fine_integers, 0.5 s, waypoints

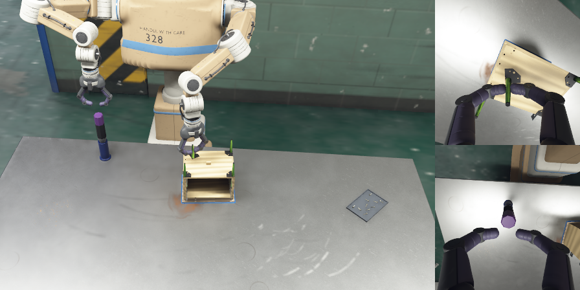R 311 -270 271, -1 -1 -100, -1 100 -1, 26, tips 0 -22 130, 0 21 131. L 460 118 187, 0 0 -100, -53 85 0, 4, tips 0 12 129, 0 -9 129. Base. Camera 1788 249 1416, -75 -2 -66, -5 100 3
31078,-26997,27123,201,-31329,85,2596,0,-2172,12996,0,2084,13058,45959,11815,18732,-8709,30167,-39,372,0,1171,12929,0,-861,12928,0,0,0

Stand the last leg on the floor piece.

31110,-26989,27113,203,-31340,117,2546,0,-2179,12997,0,1997,13043,45366,11414,21503,1222,31417,-15,0,0,52,12231,0,933,11726,-9,2,-1
